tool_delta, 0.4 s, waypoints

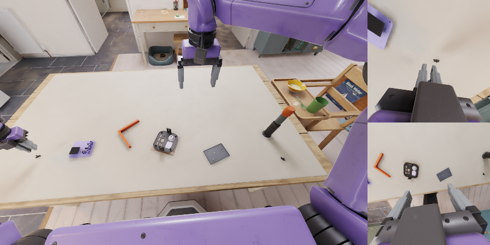R 44 273 364, 0 100 0, 100 0 8, 94. L -720 575 275, 1 100 1, -87 1 -49, 13. Base. Camera 652, 0 80 59, 100 0 0

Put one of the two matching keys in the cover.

R500500500 L509527563498501497500 B500500500
